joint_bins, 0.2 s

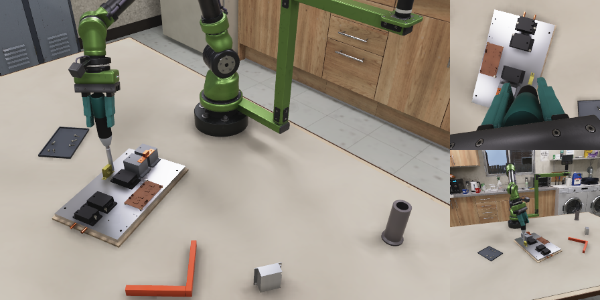R joints 20 9 15 112 3 57 101, 404 18 184, 23 26 -94, 73 -68 0, 38. Camera 781 890 757, -54 -60 -59, -74 67 0

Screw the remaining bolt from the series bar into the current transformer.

128 128 128 128 128 127 128 4
